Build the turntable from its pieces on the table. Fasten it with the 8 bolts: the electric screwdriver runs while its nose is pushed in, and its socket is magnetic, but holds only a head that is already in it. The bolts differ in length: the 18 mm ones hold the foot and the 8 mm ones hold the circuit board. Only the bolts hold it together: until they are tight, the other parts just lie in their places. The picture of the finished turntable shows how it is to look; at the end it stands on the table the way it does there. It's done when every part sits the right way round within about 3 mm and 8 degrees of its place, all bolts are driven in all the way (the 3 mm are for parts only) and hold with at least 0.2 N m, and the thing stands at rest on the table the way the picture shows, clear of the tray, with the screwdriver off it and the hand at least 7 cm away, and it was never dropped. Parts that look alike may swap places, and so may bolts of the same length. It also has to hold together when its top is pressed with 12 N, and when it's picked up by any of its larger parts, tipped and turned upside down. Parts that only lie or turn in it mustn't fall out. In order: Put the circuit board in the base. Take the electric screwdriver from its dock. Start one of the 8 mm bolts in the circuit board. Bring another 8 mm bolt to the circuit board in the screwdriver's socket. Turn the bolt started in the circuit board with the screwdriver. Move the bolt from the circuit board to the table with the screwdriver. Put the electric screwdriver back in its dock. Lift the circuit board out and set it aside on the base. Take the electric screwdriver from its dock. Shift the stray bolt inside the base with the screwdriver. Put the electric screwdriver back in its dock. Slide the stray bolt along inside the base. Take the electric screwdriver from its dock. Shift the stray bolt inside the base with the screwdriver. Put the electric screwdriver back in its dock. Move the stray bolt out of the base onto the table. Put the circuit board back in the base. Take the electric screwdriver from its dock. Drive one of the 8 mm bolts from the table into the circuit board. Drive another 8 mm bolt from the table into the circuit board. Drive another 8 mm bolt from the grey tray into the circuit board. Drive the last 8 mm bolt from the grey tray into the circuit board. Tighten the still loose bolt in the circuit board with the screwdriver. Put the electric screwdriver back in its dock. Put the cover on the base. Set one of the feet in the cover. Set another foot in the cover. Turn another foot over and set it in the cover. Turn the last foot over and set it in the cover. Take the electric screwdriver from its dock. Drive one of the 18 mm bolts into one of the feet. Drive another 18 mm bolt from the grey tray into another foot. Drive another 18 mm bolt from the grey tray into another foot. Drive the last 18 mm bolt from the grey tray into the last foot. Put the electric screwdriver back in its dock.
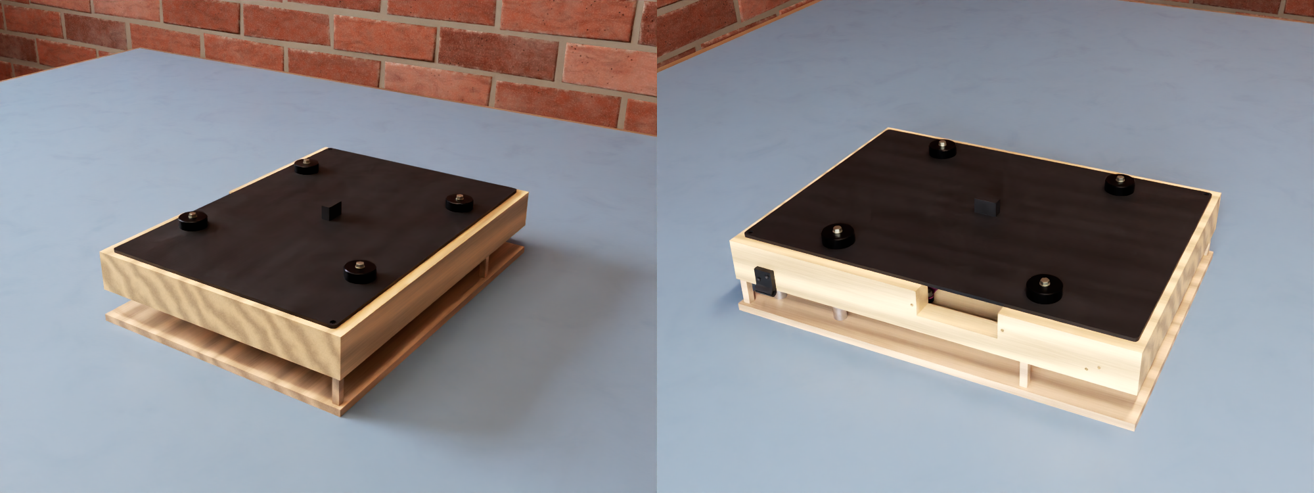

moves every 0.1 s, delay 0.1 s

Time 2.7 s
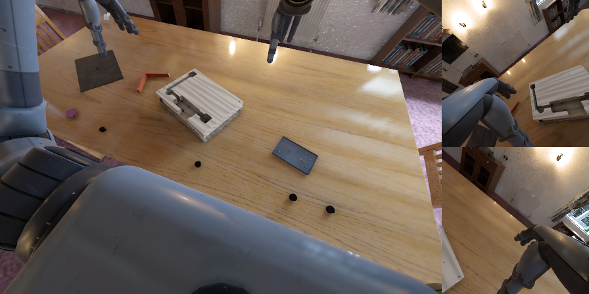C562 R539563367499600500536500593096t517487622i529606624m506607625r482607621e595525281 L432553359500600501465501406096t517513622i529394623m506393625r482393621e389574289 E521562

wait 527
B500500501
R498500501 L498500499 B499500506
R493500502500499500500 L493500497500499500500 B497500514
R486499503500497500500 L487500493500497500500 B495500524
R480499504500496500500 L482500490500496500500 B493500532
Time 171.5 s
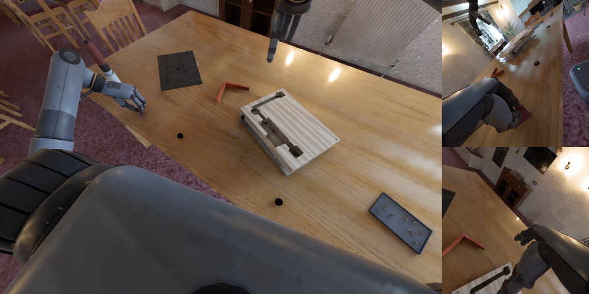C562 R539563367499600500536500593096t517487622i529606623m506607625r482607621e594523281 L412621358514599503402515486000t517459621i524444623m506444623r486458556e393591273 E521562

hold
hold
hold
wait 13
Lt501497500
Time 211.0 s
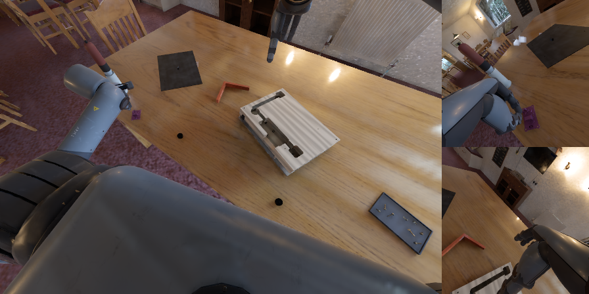C562 R539563367499600500536500593096t517487622i529606623m506607625r482607621e594523281 L405615358499600501549501413000t517462621i524450621m506456572r487460563e393593252 E521562

hold
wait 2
L500500499500500500500
hold
hold
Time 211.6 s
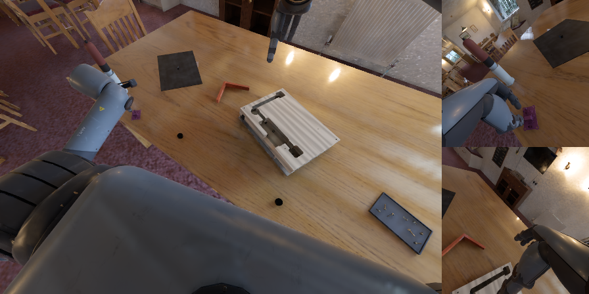C562 R539563367499600500536500593096t517487622i529606623m506607625r482607621e594523281 L405615358499600501553501415004t517468624i525440625m506456575r487460567e393594253 E521562

hold
hold
hold
L500500500
hold
hold
L500500500
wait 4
L500501500
L500504500e498498499
L500509500
L499515499
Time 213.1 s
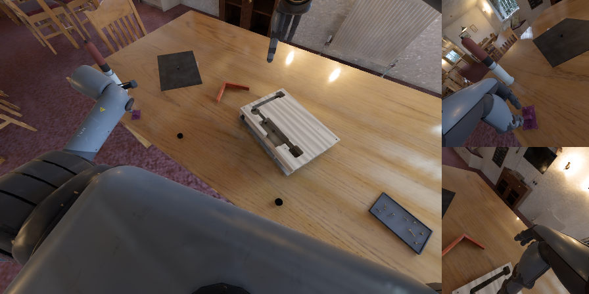C562 R539563367499600500536500593096t517487622i529606623m506607625r482607621e594523281 L405617358499600501553501415004t517468624i525440625m506456575r487460567e393594252 E521562

L499518499
L500516499
L500513500
L500509501
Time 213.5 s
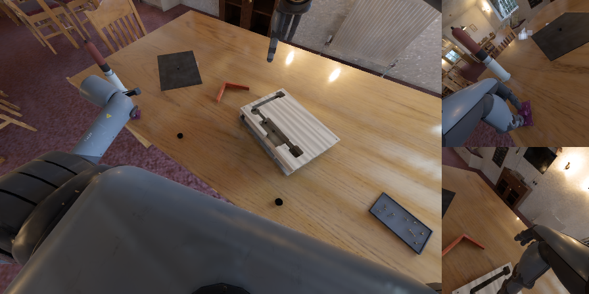C562 R539563367499600500536500593096t517487622i529606623m506607625r482607621e594523281 L404624358499600501553501415004t517468624i525440625m506456575r487460567e395595250 E521562

L500507500
L500505500
L499505500t500498499
Li500504500
